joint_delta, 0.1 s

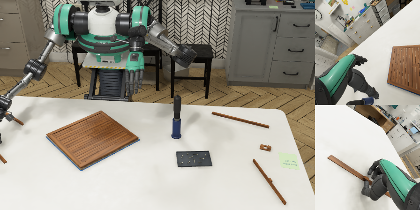R joints 47 25 -15 60 4 -67 43, 659 -409 4, 0 0 -100, 77 -64 0, 10, tips 17 29 106, 18 65 108, 6 44 74, -10 40 66, -21 39 60. L joints 66 51 -34 116 54 -99 42, 522 222 293, 0 0 -100, -100 0 0, 96, tips 15 12 123, 21 -106 124, 4 -106 125, -13 -107 122, -28 -104 102. Torso joints 230. Base. Camera 1835 466 1027, -84 -9 -53, -10 99 0

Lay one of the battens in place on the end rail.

R497497498492495511505501t500500500i500500500m500500500r500500500l500500500 B500500500
